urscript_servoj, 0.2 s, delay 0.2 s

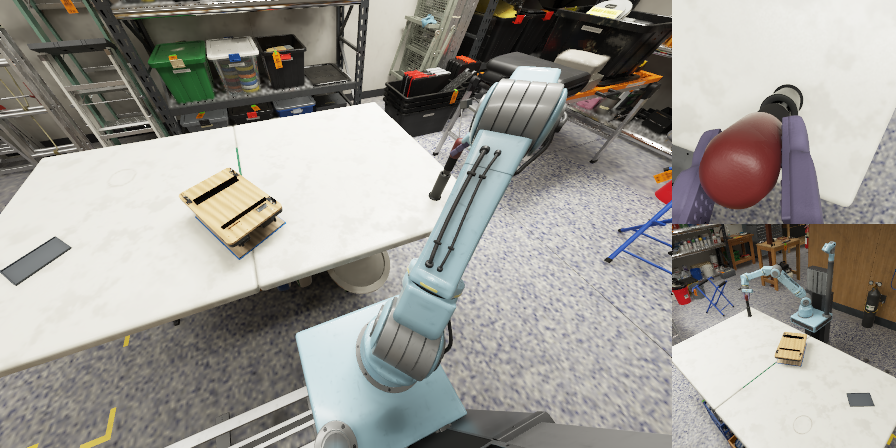R joints 48 37 -11 73 11 86 56, 484 -436 213, 41 23 -88, 50 -87 1, 34. Torso joints 404. Base. Camera 11 159 625, 59 -21 -78, -34 -94 0
servoj([0.8398, 0.6488, -0.1886, 1.2755, 0.1991, 1.4990, 0.9809])
rq_move(134)
set_torso([0.404])
set_base([0.000, 0.000, 0.0000])

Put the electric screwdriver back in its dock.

servoj([0.8416, 0.6537, -0.1875, 1.2742, 0.2011, 1.5007, 0.9781])
rq_move(166)
